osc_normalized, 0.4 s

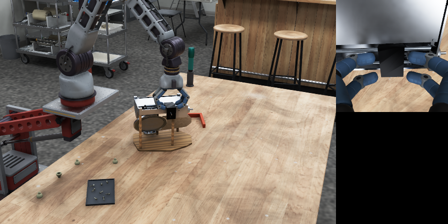R 796 -59 182, -1 1 -100, 80 60 -1, 48, tips 18 -32 130, 18 32 130, -18 32 130, -18 -32 130. Base. Camera 1390 -1455 825, -36 84 -40, 91 41 2

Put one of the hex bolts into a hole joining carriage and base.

[-0.007, -0.018, 0.245, 0.000, 0.000, -0.014, 0.22, 0.000, -0.006, 0.012, 0.000, 0.010, 0.013, 0.000, 0.008, 0.012, 0.000, -0.005, 0.011, 0.000, 0.000, 0.000]
